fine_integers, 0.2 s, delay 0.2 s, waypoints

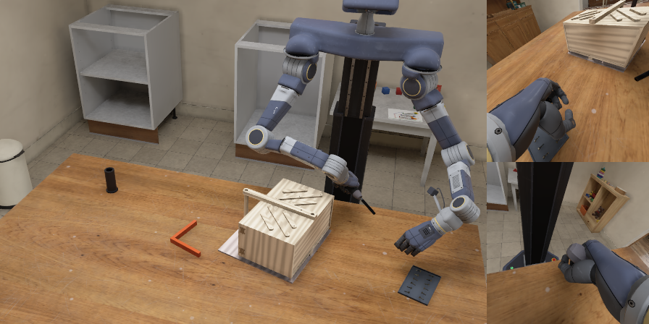R 213 1 89, -20 -19 -96, -78 63 4, 0, tips 35 63 103, 20 37 69, 5 36 68, -9 33 64, -22 31 61. L 459 244 86, -30 -30 -91, -71 71 0, 4, tips 17 -33 106, 18 -60 108, 7 -43 74, -10 -40 66, -21 -39 60. Base. Camera 1864 80 1230, -81 -23 -53, -28 96 2
21349,93,8861,12446,-25939,1218,0,3513,6321,10306,1991,3723,6850,512,3588,6835,-920,3265,6380,-2192,3108,6111,45888,24393,8641,10444,-25236,2349,365,1725,-3316,10636,1823,-6025,10786,667,-4337,7413,-977,-4015,6628,-2145,-3925,6000,0,0,0

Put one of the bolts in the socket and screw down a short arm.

21288,61,9029,12369,-25919,1246,0,3409,6435,10223,2089,4485,5875,509,4384,5932,-932,4250,5263,-2102,4002,4710,47216,25650,7802,12355,-25048,2583,509,1727,-3298,10645,1723,-6225,10786,664,-4337,7422,-978,-4015,6639,-2133,-3926,6008,5,7,1
